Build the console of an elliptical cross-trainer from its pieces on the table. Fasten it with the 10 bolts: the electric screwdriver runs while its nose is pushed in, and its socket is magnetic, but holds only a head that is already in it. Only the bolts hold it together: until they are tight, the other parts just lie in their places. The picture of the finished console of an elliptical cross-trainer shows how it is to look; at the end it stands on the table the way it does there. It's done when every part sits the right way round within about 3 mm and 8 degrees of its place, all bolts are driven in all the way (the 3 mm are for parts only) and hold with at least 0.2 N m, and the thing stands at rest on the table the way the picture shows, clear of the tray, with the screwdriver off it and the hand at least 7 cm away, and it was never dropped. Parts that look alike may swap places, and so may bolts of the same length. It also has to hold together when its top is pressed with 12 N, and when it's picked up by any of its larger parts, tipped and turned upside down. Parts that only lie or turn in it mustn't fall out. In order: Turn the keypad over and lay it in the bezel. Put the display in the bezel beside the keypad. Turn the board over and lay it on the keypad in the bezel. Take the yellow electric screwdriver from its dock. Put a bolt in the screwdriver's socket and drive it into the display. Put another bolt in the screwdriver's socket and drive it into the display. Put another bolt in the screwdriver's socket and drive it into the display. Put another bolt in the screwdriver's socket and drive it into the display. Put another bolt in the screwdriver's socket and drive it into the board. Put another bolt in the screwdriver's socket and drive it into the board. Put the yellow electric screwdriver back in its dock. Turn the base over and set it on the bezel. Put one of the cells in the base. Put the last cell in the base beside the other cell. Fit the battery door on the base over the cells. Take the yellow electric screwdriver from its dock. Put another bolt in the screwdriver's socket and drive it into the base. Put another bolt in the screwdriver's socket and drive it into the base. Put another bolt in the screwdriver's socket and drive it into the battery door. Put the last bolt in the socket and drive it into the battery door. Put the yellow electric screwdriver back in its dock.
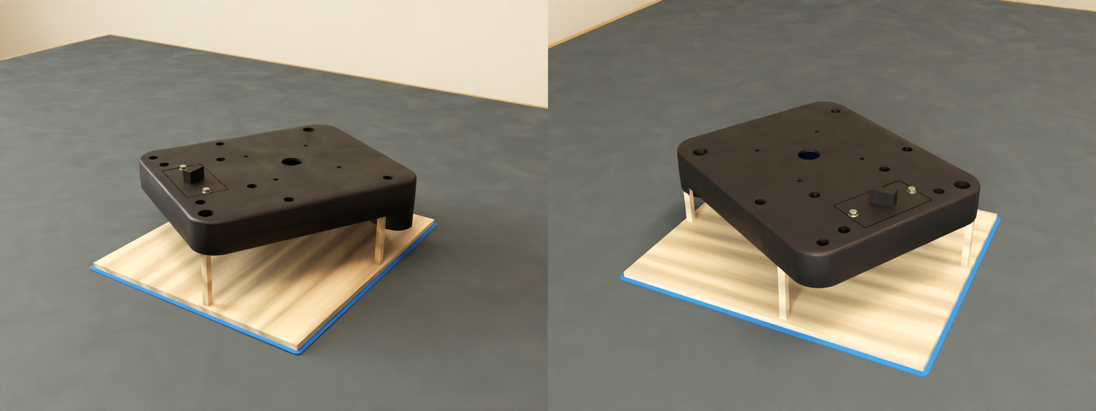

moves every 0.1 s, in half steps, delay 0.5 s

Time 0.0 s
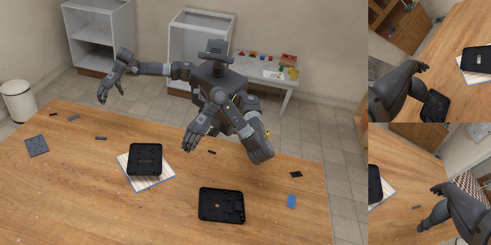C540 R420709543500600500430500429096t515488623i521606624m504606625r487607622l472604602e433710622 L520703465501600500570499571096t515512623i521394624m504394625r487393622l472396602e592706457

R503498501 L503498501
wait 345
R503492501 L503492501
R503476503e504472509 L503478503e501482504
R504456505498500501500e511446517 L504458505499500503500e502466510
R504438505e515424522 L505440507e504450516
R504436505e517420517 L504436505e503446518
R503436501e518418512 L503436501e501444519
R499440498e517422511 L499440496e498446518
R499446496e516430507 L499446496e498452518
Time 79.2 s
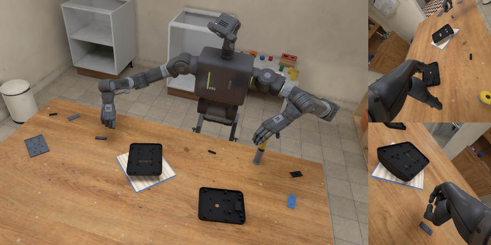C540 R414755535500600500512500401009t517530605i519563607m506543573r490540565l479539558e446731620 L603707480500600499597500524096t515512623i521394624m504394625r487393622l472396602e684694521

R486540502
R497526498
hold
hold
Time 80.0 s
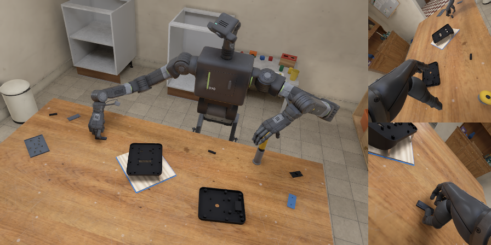C540 R398773540500600500495500400015t517526606i517568607m506543575r490540566l479539560e449736618 L603707480500600499597500524096t515512623i521394624m504394625r487393622l472396602e684694521

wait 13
R502500501
R503504500
R503508500
R503510500
R503512500
R503512500
R503512500
R500510500
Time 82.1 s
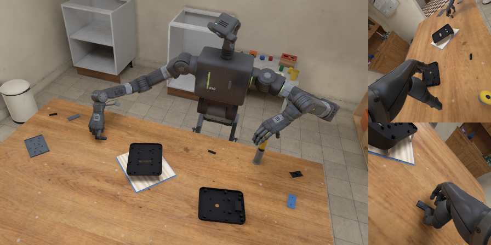C540 R399774540499600500495500400015t517526606i517568607m506543575r490540566l479539560e449736618 L603707480500600499597500524096t515512623i521394624m504394625r487393622l472396602e684694521

R500512500
R500512500
R501512498
R501512498
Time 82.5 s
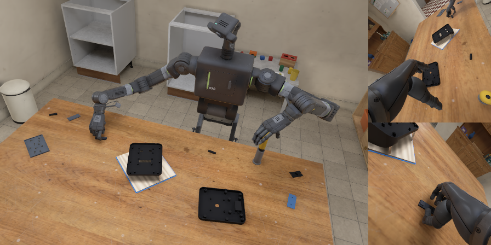C540 R399776540499600500495500400015t517526606i517568607m506543575r490540566l479539560e450737618 L603707480500600499597500524096t515512623i521394624m504394625r487393622l472396602e684694521

R500512500
R500510500
R500510500
R501508498
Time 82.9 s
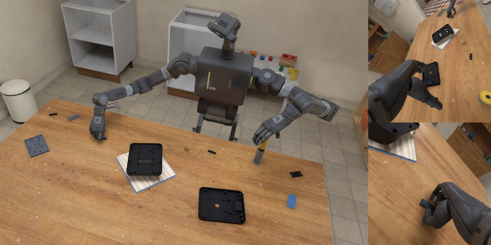C540 R399779540499600500495500400015t517526606i517568607m506543575r490540566l479539560e450738618 L603707480500600499597500524096t515512623i521394624m504394625r487393622l472396602e684694521

R500498500
hold
R500498500
hold
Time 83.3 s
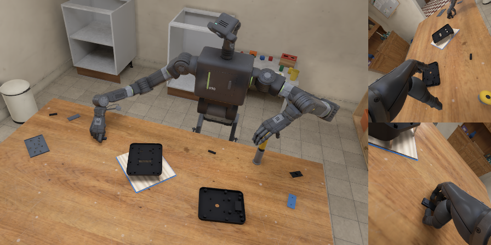C540 R399781540499600500495500400015t517526606i517568607m506543575r490540566l479539560e451738618 L603707480500600499597500524096t515512623i521394624m504394625r487393622l472396602e684694521

hold
Ri499499501
hold
hold
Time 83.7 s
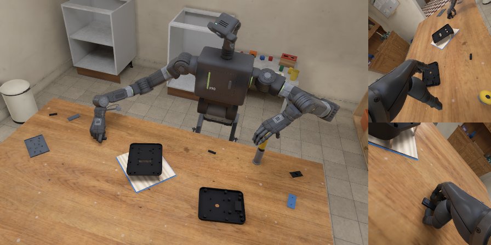C540 R399781540499600500495500400015t517526606i517568608m506543575r490540566l479539560e451738618 L603707480500600499597500524096t515512623i521394624m504394625r487393622l472396602e684694521

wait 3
Rt501505500i501495500
hold
Ri501495500
Rt500502500i501495500
Ri500495500
Ri499500500
Rt500500499i500499499m500500499
Rt500503498i501497498m500500497r500501498l500501498
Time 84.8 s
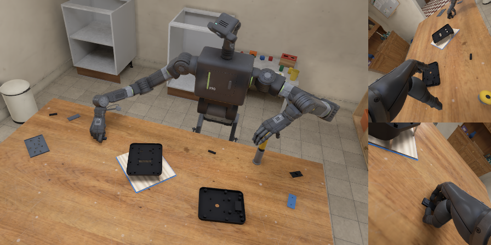C540 R399781540499600500495500400009t518530607i518564608m506543575r490540566l479539560e451738618 L603707480500600499597500524096t515512623i521394624m504394625r487393622l472396602e684694521

R501496498i501495498r500500497l501500497
R501488498t501505498i501494498m500500497l501501497
R501480498m500500497r500500497l501501497
R501472498m500500497r500500497
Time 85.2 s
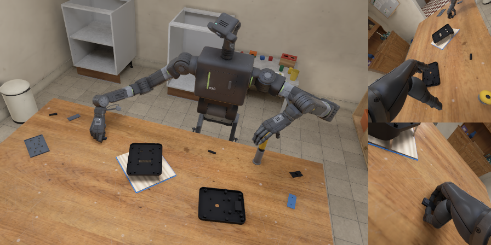C540 R399781540499600500495500400007t518530607i518562608m506543574r490540566l479539560e451738618 L603707480500600499597500524096t515512623i521394624m504394625r487393622l472396602e684694521

R501466498m500500497l500500498
R501460498t500504498m500500497r500500497l500500498
R501462498i501494497m500500497l500500498
R503464500m500500497r499501497l500501498
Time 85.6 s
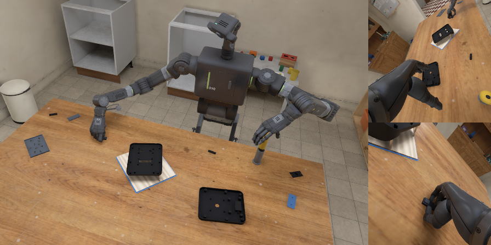C540 R399780540499600500495500400006t518532606i518561608m506543570r491540562l479540556e451738618 L603707480500600499597500524096t515512623i521394624m504394625r487393622l472396602e684694521

R503474500500500497500m500500497l500501498
Rm500501498
Rm500501498r500501499l500501499
Rm500501499
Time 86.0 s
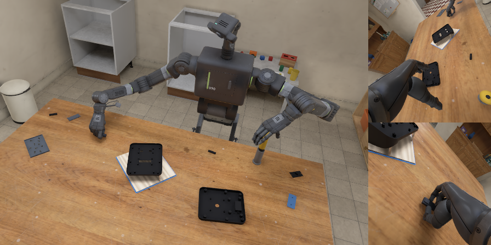C540 R399773539499600500495500400006t518532606i518561608m506544566r491540559l479540553e449736619 L603707480500600499597500524096t515512623i521394624m504394625r487393622l472396602e684694521

Rr500502499
hold
hold
Rt499504498
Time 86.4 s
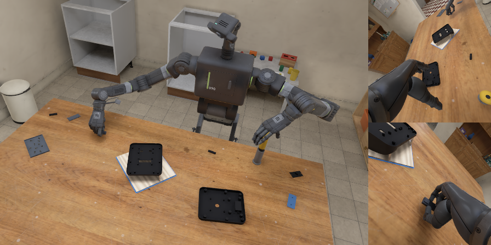C540 R399770539500600500495500400006t518532606i518561608m506545563r490542556l478542551e448735619 L603707480500600499597500524096t515512623i521394624m504394625r487393622l472396602e684694521

hold
hold
Rt500504498
hold
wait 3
